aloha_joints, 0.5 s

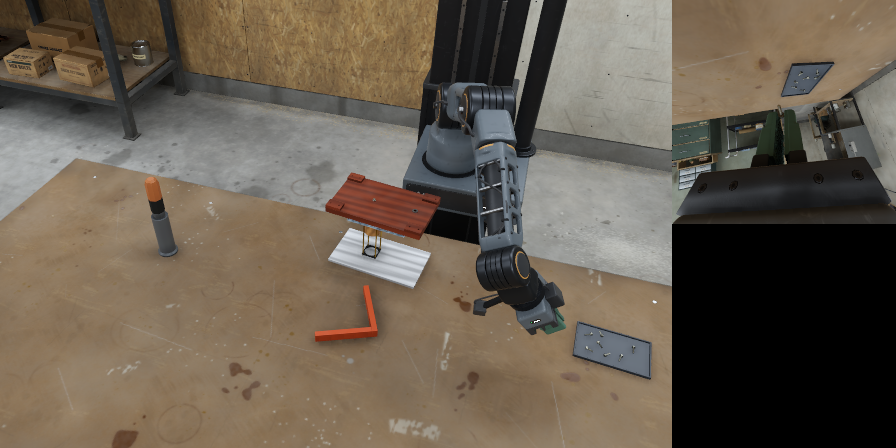R joints -16 56 62 42 71 76, 588 279 136, -22 60 -77, -96 -25 8, 6. Torso joints 460. Base. Camera 1387 123 979, -72 -24 -65, -32 95 0
[-0.284, 0.982, 1.082, 0.740, 1.240, 1.319, 0.06, 0.460, 0.000, 0.000, 0.000]

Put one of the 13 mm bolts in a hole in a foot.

[-0.040, 0.869, 1.240, 0.889, 1.349, 1.151, 0.00, 0.460, 0.000, 0.000, 0.000]
